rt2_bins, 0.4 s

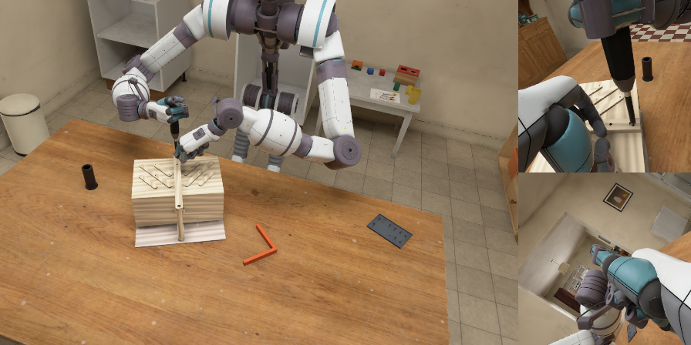R 475 -128 383, -57 81 11, 82 57 8, 0, tips 85 117 98, 32 52 84, 7 45 71. L 543 -121 202, -16 -20 -97, -77 64 0, 0, tips 24 -46 133, 27 -71 136, 9 -54 92. Base. Camera 1587 381 1150, -74 -17 -65, -29 95 8

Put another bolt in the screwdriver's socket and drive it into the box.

0 129 128 126 128 128 128 255 128 128 128 128 128 128 128 128 128 128 128 128 128 128 128 255 128 128 128 128 128 128 128 128 128 128 128 128
